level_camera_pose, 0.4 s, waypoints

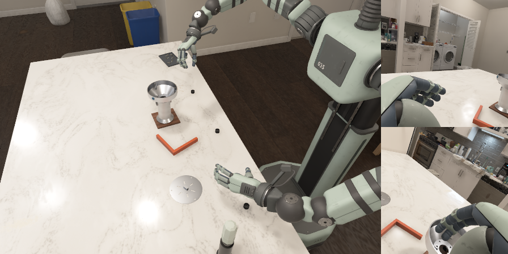R -8 586 970, 13 89 -43, -79 -17 -59, 30, tips 13 18 104, 20 61 105, 5 60 105, -9 34 55. L 124 644 474, -15 46 88, 98 20 6, 81, tips 13 9 104, 18 -87 105, 3 -87 106, -11 -88 102. Base. Camera 1613, 0 70 71, 100 1 0
R498647493513589457421483441030t500500500i500500500m500500500r500500500 L531661368485546588598520506081t500500500i500500500m500500500r500500500 B500500500

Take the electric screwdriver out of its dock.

L536664354450517585586521547081t500499500
